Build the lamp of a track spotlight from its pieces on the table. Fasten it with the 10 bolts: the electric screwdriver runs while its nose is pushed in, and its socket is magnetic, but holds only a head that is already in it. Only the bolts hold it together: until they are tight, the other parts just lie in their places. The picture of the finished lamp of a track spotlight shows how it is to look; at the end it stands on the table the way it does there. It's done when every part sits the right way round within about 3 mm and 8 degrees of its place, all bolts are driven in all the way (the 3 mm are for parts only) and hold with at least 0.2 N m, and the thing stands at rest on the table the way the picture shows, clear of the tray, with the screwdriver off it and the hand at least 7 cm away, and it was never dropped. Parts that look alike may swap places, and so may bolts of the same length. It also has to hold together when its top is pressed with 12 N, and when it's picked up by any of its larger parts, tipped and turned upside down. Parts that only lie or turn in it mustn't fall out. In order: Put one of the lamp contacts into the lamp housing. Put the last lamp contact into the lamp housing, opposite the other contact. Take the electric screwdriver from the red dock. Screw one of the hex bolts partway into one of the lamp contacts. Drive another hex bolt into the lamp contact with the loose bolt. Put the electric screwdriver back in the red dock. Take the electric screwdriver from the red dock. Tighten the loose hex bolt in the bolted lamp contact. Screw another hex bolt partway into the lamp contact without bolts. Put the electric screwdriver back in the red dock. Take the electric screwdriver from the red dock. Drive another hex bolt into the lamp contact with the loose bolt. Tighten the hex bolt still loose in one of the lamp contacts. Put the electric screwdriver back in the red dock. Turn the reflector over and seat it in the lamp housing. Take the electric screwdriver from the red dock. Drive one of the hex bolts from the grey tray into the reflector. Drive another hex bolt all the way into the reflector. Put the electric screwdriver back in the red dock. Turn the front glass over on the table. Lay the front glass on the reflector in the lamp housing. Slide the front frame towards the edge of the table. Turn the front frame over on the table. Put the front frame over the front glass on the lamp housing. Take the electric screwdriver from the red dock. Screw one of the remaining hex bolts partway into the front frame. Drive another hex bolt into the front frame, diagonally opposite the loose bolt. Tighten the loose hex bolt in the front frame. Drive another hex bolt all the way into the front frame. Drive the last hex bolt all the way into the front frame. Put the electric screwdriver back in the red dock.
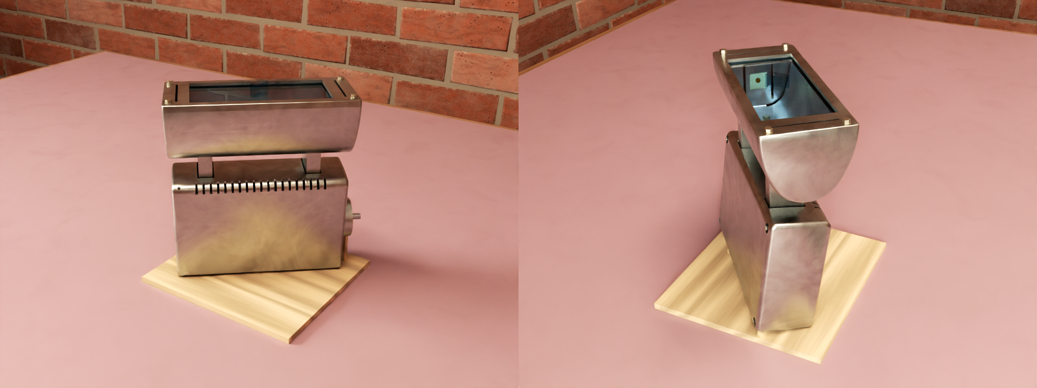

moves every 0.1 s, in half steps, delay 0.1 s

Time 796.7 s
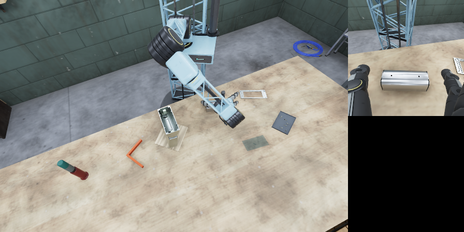C555 R550717428491552585599500511153t500407676i530625657m500591678r470622659e482599405

R498520507
R498512504
R499506501
hold
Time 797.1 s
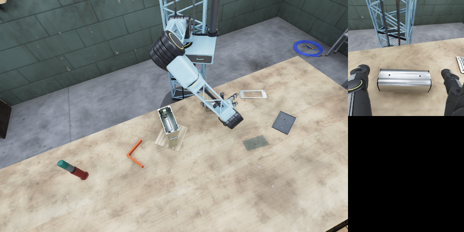C555 R549720429491553585599500511153t500407676i530625657m500591678r470622659e482600404

hold
hold
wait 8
R500504500
R501510501
